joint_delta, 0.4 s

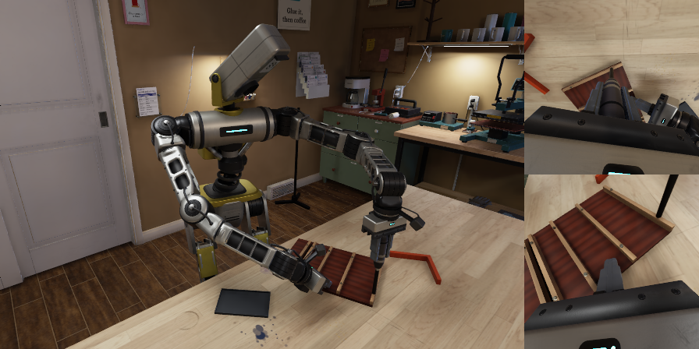R joints 50 -3 -64 40 -82 56 -82, 481 137 24, -10 78 -62, 99 14 2, 0. L joints 79 30 -81 59 -100 88 -151, 574 235 157, 0 1 -100, 0 -100 -1, 29. Torso joints 430. Base. Camera 1118 -376 679, -85 39 -36, 42 91 0

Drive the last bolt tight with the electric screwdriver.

R499492496479495501495500 L495499500493503496494471 T499 B500500500
